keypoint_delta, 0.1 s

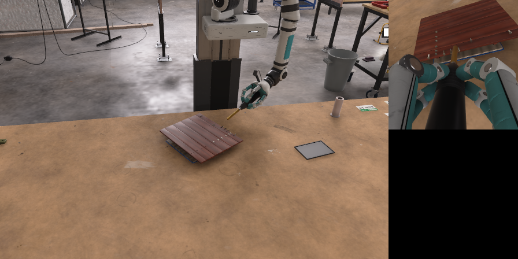R 258 743 1333, -71 38 -59, 5 87 50, 26, tips 0 -22 145, 18 -6 144, 11 16 144, -13 18 145, -23 -7 145. Base. Camera 864, 0 56 83, 100 0 0

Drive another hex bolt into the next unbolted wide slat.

R514521515503500499484465494t498522486i480503489m482481483r518474479l534507476 B500500500
